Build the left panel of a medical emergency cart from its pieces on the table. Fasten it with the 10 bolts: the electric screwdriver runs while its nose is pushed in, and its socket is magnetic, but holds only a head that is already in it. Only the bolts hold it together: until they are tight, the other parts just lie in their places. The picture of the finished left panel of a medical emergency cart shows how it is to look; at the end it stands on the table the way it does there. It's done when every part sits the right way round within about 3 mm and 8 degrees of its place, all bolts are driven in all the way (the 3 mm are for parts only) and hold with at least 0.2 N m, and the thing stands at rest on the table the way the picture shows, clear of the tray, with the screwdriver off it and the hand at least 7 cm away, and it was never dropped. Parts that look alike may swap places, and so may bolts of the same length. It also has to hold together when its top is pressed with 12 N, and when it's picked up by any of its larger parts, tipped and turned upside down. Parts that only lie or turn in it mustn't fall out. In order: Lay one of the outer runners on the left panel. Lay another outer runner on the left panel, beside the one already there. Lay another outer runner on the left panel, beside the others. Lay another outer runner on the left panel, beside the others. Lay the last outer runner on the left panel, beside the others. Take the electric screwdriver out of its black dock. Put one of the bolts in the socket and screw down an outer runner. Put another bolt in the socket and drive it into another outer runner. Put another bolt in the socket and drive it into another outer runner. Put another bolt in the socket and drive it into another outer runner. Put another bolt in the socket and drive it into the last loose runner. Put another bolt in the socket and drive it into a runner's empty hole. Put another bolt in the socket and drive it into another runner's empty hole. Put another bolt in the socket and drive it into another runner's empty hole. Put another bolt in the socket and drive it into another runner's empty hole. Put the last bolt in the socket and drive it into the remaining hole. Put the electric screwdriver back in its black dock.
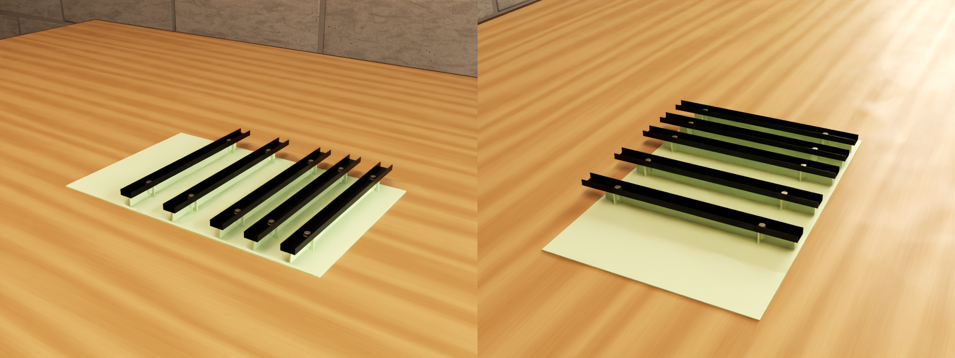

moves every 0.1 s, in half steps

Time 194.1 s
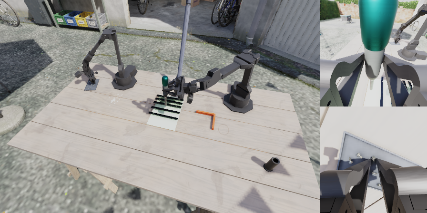C547 R344733538495600498545500411011 L498653423405527513514500599029

hold
hold
hold
hold
hold
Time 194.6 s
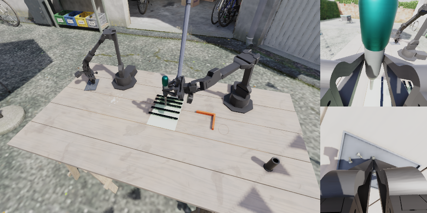C547 R344733538495600498545500410002 L497653423405527513514500599029

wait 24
R497498503
R490492501499500504500
R485484499500500506500
R485476499
R483466495
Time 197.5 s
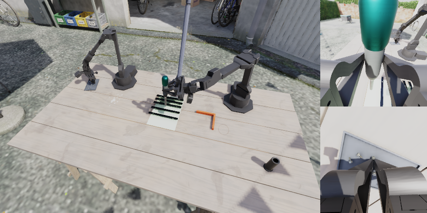C547 R344733538495600498545500411002 L497653423405527513514500599029

R483454487496502508500
R479450469492502507500
R478452442487504506500
R477460410482506504500
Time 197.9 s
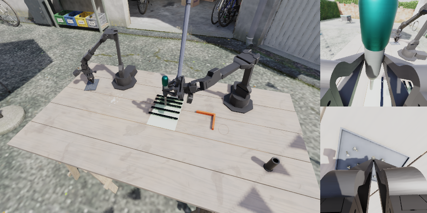C547 R343728533495600494543496410002 L497653423405527513514500599029

R477466379476506504500
R480472357472508504500
R487478348468508500500
R497480344467510497500
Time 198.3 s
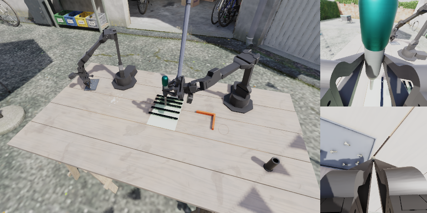C547 R342725512496598480539483409002 L497653423405527513514500599029

R505476344468510494500
R516474344469510490500
R527472345468510488500
R536470348470510487500
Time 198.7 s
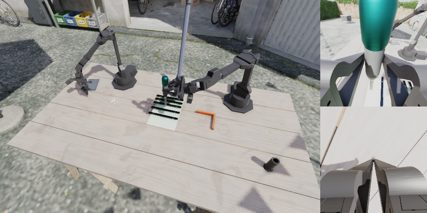C547 R347723488502594465532466411002 L497653423405527513514500599029

R544470351471510485500
R551468355473510482500
R559468359474510479500
R566468361473508478500
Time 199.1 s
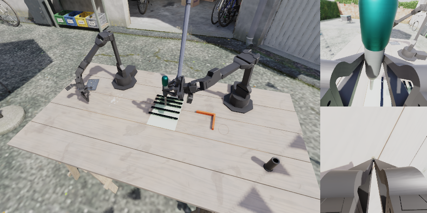C547 R356720467510587453522452415002 L497653423405527513514500599029

R574468364475508477500
R581466368476508474500
R587464372480508473500
R593462379481508471500
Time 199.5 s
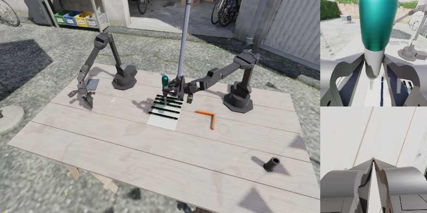C547 R370717448521580443510441420002 L497653423405527513514500599029

R600462385483508468500
R606460391484506467500
R611458398486506467500
R615458405488506466500
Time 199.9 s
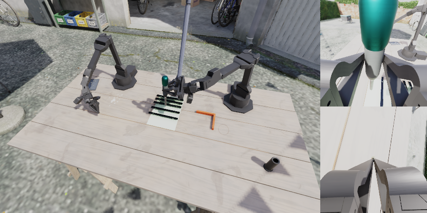C547 R388714433533571438495436424002 L497653423405527513514500599029

R620458412489506463500
R626460418491504463500
R634460424493504462500
R639460431495504461500
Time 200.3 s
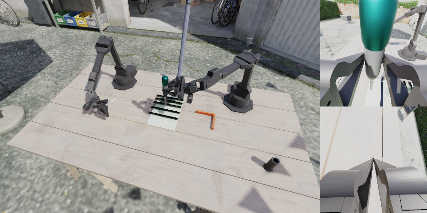C547 R408710421545562436480437425002 L497653423405527513514500599029

R642458440497502461500
R643456448499502460500
R642454457503502461500
R642456463505502460500
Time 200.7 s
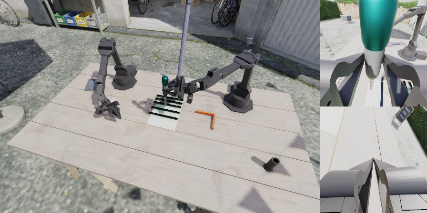C547 R431707415557553437466445424002 L497653423405527513514500599029

R644456471505502460500
R647456479507500459500
R650454486509500459500
R650454494512500460500
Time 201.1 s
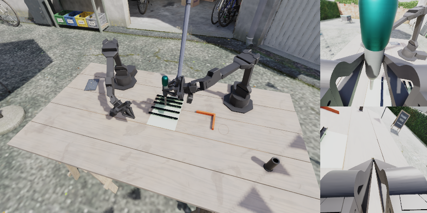C547 R454703413567544440456459420002 L497653423405527513514500599029

R650456505513498459500
R651458513516498461500
R649460520518498460500
R646462525518498462500
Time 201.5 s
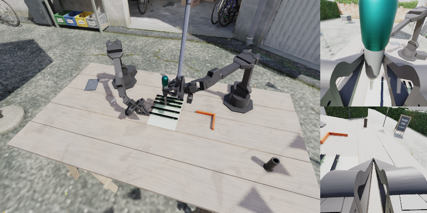C547 R477700416576536445450478416002 L497653423405527513514500599029

R640460530519496464500
R625454531516496467500
R602438526511498471500
R576430518507498477500
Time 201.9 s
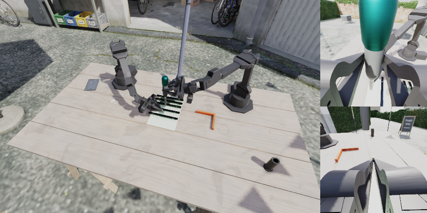C547 R496697422582529451450496414002 L497653423405527513514500599029

R547426507
R525428498
R511430494
R505430496
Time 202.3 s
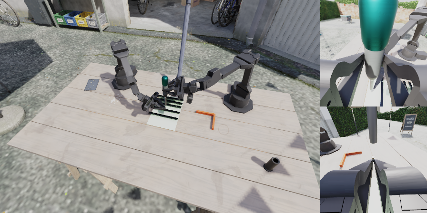C547 R500694422583528452449501414002 L497653423405527513514500599029

hold
hold
R505446496
hold
R505448496491500493500
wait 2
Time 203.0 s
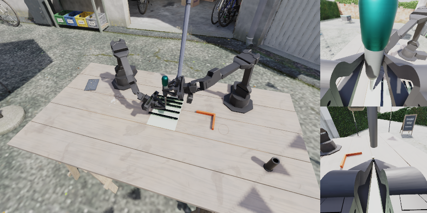C547 R500692422583528452449501414002 L497653423405527513514500599029

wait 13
R503450497
R501450496
R500440494491502493500
R499428492490502491500
R499422490
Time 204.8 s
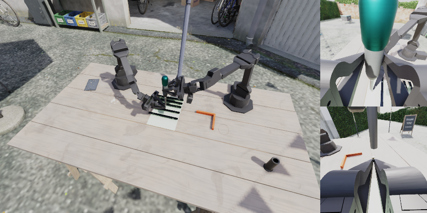C547 R500692422583527451449501414002 L497653423405527513514500599029

R499424490
R497428492
R497432492
R497436492489500493500
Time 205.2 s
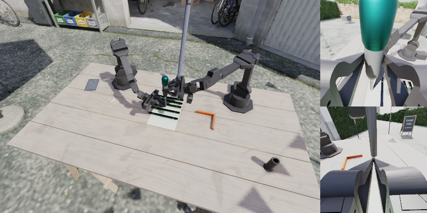C547 R500688422583526451449502414002 L497653423405527513514500599029

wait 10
R498446494 L501464504498500507500
L503470501500500506500
R499444496 L503478501501500504500
R496440495 L503482501
R494438494490500491500 L502486499501500502500
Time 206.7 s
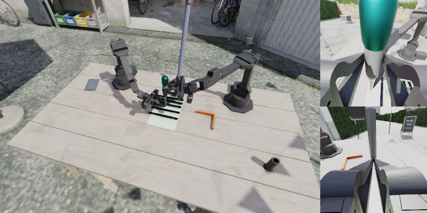C547 R500688422584526452450501414002 L497653423405527514514499599029

R493436492490502491500 L502486499
R495436491 L502486499
R497434492
R499440496490502491500 L502480499
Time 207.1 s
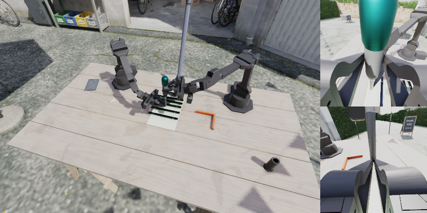C547 R500687422584526452450501414002 L497654423405527514514499599029

R501458497494500494500 L504458501494500508500
R501468497495500493500 L507446502493500511500
R501462497494500494500 L506452500494498508500
R501458496 L506458500
R501458496492500494500 L506460500496498508500
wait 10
R501458496492500494514
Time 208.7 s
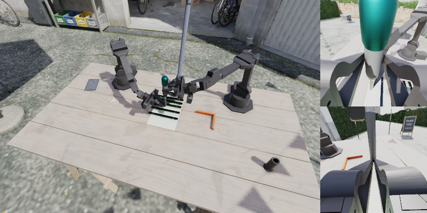C547 R500687422584526452450502414002 L497653423405527514514499599029

R501458496492500494511
hold
hold
R501460496
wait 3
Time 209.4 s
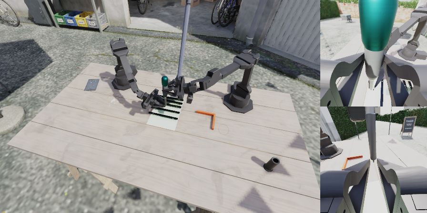C547 R500687422584525452450502414013 L497654423405527513514499599029

hold
hold
hold
hold
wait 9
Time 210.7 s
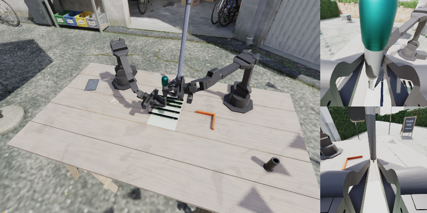C547 R500687422584525452450502414013 L497654423405527513514499599029

hold
hold
hold
hold
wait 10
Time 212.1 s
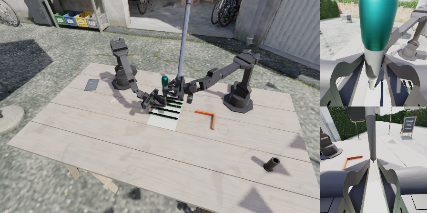C547 R500687422584525452450502414013 L497654423405527513514499599029

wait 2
R496462499 L507452502
R487460506 L508444504495500510500
R480466515494498496500 L510444503
R474472524497494497500 L511450502497500510500
R487484536500486500500 L509462501496500508500
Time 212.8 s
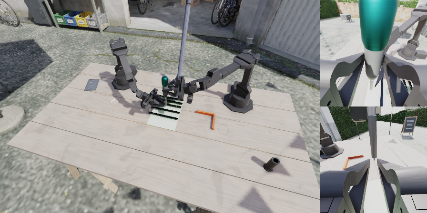C547 R498687424584525453451502413013 L497654423405528514514499599029

R509498550506474504495 L506474498498500505500
R535510570513460512500 L508490504499504503500
R555522585521450523500 L513508512498512501500
R563538590523444536500 L521536524497520499500
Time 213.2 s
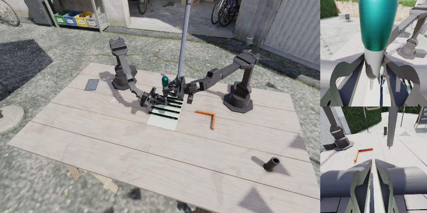C547 R500692433589535470466508406006 L498655424406529516517500599029

R559556590525444548500 L528558533497528499500
R536568581525450559500 L537578538500532500500
R512574564522460569500 L544590540503534503500
R488572540515472575500 L545590539505530507500
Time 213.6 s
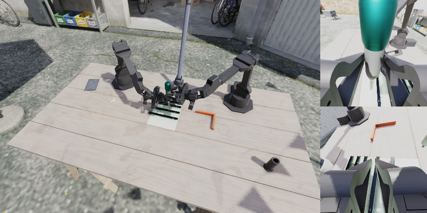C547 R507705447578563503488520403006 L503670430411532532534501594029

R471568519507484580500 L544584536506524511500
R456556496499496583500 L536570530505518513500
R445544477488504582500 L529552524505512513500
R444530462482510576500 L520530514
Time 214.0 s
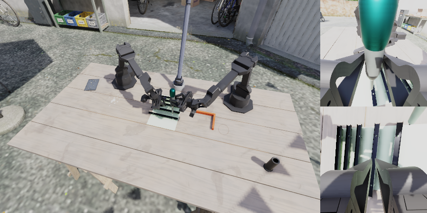C547 R500718450541590511482520404006 L509686435415529544546501589029

R448518453476514565500 L510512505
R461512454475514551500 L504496499503500508500
R475508460478510533500
R489508474486506520500
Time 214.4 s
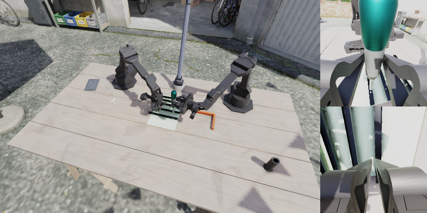C547 R492723444510599500470503405006 L511690437415527545547500588029

R496508489
R502504495495502504500
R506496498
hold
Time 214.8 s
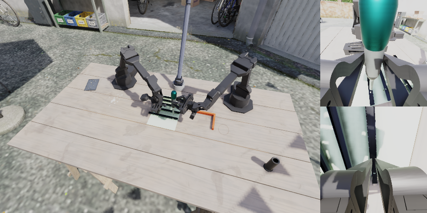C547 R491726443505600497469499405006 L511690437415527546547500588029

hold
hold
hold
hold
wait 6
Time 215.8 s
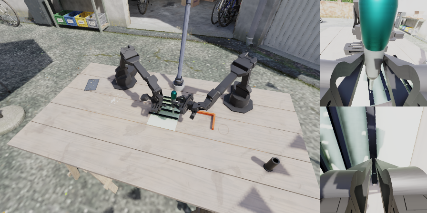C547 R491726443505600497469499405006 L511691437415527546547500588029

hold
hold
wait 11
R504490499
R503490497
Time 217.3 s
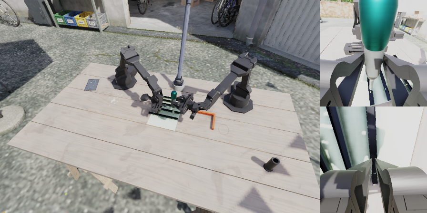C547 R491726443505600497469499405006 L511691437415527546547500588029

R501494496 L499484496
R501502496497498499500 L499492496
R499506496 L498502494
R499506496 L500506494
